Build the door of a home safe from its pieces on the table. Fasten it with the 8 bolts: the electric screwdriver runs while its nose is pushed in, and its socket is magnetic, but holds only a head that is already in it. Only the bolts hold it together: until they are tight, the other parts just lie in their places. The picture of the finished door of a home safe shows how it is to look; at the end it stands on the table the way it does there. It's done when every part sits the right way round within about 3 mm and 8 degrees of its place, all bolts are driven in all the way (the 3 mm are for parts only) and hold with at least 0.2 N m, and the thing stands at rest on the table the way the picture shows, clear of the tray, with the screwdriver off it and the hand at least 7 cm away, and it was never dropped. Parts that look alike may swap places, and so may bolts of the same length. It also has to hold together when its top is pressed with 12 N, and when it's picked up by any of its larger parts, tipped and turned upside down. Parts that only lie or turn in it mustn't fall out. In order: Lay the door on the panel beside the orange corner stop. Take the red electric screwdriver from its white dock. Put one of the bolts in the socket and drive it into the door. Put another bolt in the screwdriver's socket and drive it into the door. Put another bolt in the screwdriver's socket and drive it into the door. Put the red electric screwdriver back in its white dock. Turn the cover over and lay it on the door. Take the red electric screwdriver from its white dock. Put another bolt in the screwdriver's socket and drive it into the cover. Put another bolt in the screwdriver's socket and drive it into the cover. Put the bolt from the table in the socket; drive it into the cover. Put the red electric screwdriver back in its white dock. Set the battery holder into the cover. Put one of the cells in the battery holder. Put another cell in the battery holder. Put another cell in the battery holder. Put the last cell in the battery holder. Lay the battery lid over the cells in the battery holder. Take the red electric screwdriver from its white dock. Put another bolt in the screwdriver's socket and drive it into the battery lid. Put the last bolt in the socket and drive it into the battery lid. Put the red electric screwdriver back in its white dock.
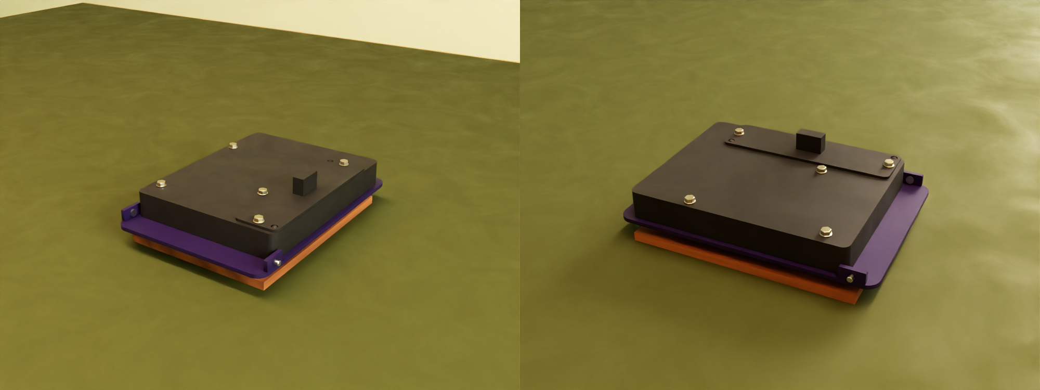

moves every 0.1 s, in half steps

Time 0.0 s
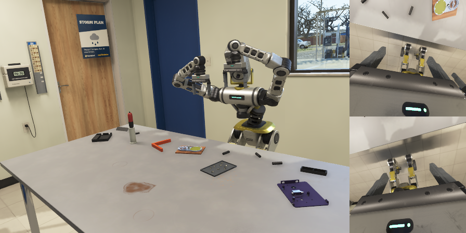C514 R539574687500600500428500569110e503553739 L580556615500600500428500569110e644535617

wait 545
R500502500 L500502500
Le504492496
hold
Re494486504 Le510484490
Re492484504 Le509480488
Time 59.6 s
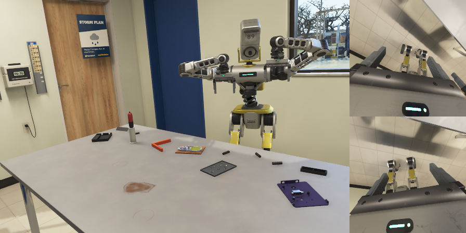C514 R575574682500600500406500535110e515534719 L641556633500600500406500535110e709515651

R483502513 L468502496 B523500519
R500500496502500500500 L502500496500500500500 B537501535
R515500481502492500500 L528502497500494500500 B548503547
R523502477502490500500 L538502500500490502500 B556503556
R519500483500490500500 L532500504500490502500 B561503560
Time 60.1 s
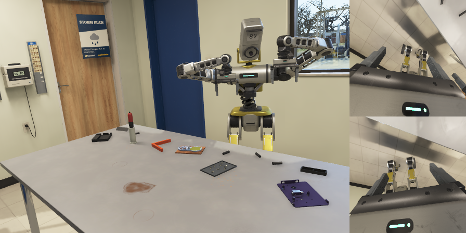C514 R576574660500600500403500524110e513534683 L647556618500600500403501524110e715514644

R512500489 L520500505502494500500 B561503560
R506500496 L510500504 B556503556
R500500502 L500500502 B548503549
R492500508500504500500 L490500498498504500500 B538502538
R483500513500508500500 L476500491498508500500 B525501524
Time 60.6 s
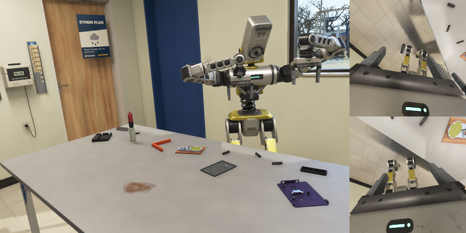C514 R587574618500600501400500500110e519534634 L667556595500600500400500500110e725515635

R475500515498510500500e477496523 L463498486500510500500
R469498517498512500500 L455496486500512500500 B504500495
R467496522500512500500 L453496488500512500500e463484476 B507500482
R467500516500512500500 L455502482500512500500 B515499470
R469502513500512500500 L457504482500512498500 B522499459
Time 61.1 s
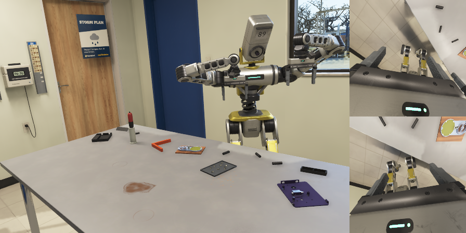C514 R577574618500600500401500514110e510534638 L652556584500600500401500513110e713512620

R471502517500512500500 L457500488500512500500 B529499448
R477500519500510500500 L460500492500512500500 B533499439
R481500517502508500500 L466502494500510500500 B536498431
R483500515502508500500 L470500497498508500500 B539497426
R487500515500508500500 L476500501500506500500 B541497423
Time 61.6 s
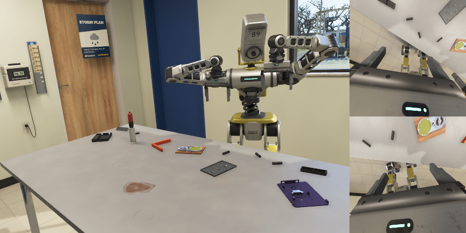C514 R555574619500600501409499541110e493535656 L618556565500600500409500542110e682511582

R492500508 L482500499500504500500 B541497422
R496500504500502500500 L492500500 B540497423
B538497426
R502500498500498500500 L504500500 B535498431
R506500492500496500500 L512500497500496500500 B532498438
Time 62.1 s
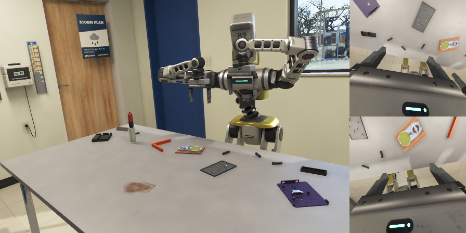C514 R529574622500600500427500569110e483536674 L571556551500600500428500569110e642511549

R507500488500496500500 L520500495500494500500 B527498447
R507500482500494500500 L526498493500492502500e528498501 B522499458
R507498478500490500500 L529498489500492502500 B516500470
R511498473500490500500 L537500484500490500500 B509500482
R511500471500490500500 L539500484500490500500
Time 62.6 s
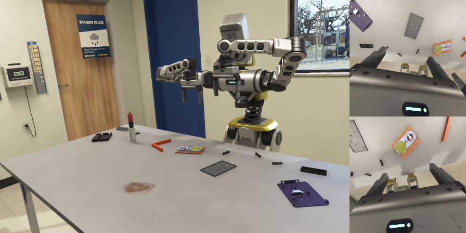C514 R520574620500600501433500574110e480535677 L556556545500600500433500574110e627512536

R511500473500490500500 L535498488500490500500
R509498480500492500500 L529498489500492500500
R505500486 L518502491
R502502494498498500500 L506500498500498500500
R500500500
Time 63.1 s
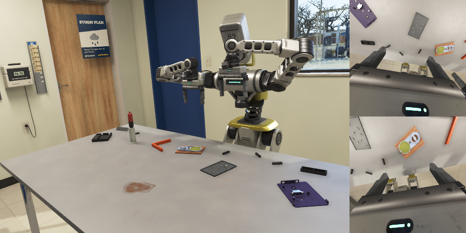C514 R522574615500600501429500570110e480535672 L562556543500600500429500570110e633513535

L500500500
hold
hold
R500500498
R500500500
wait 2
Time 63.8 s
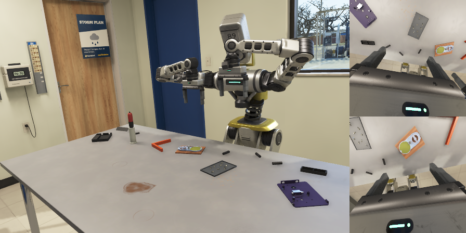C514 R522574616500600500429500570110e480535672 L562556543500600500429500570110e633513535

hold
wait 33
L496502504502498502500
L491504512508494506500
L485504521514490507500
L479504529521484511500
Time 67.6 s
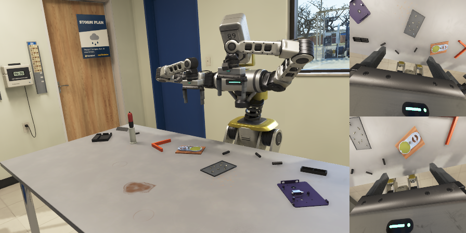C514 R522574616500600500429500570110e480535672 L560557547496600507425492566110e633514535

L474504537527480513500e504508496
L468502544535474514500
L460496550541468516500
L454490554547462516500e508516492
L453480556555456513500
